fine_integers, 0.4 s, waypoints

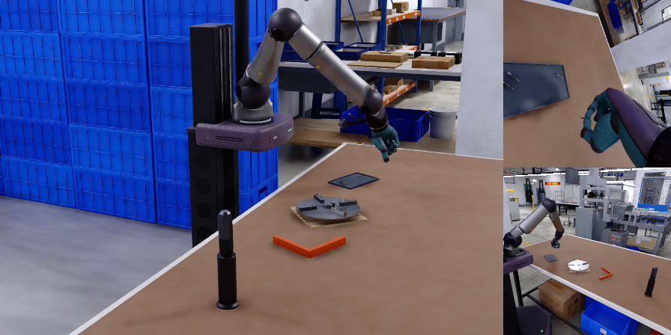R 519 49 72, 38 -6 -92, -23 96 -16, 0, tips 17 40 106, 19 53 108, 7 43 71, -10 41 62, -21 40 57. Base. Camera 1053 -1987 682, -43 86 -29, 89 45 -1
51858,4893,7159,-3613,27389,-1568,0,1718,4000,10622,1893,5298,10788,663,4333,7076,-1000,4113,6230,-2142,3999,5698,0,0,0

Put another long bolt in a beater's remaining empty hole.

56204,-9,8173,3372,26074,-3327,31,1748,4045,10615,1890,5130,10684,656,4334,7067,-1001,4118,6212,-2132,4000,5694,6,-9,0
